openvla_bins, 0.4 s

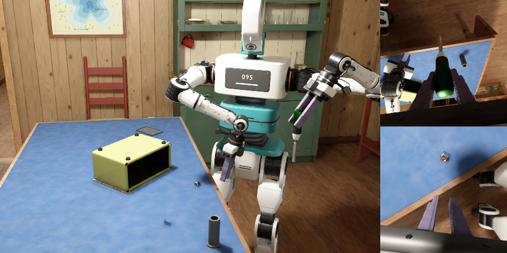R 151 222 1703, -23 91 35, 48 -20 85, 25. L 381 -16 1405, -55 81 18, 17 32 -93, 38. Base. Camera 829, 1 -95 -33

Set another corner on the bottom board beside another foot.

114 128 133 167 34 95 49 128 128 128 128 128 128 1 128 128 128
